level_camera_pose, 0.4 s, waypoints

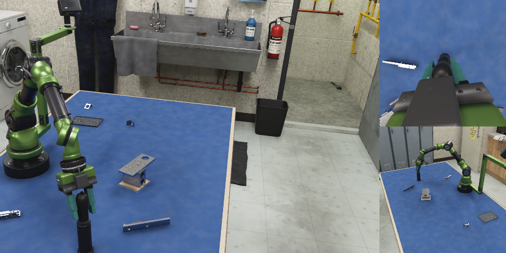R -256 686 863, 21 94 -27, -79 0 -61, 40. Camera 832, 3 42 91, 100 -6 0
R436671466521594473421500439040

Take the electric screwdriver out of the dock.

R436667466521594473421500439030
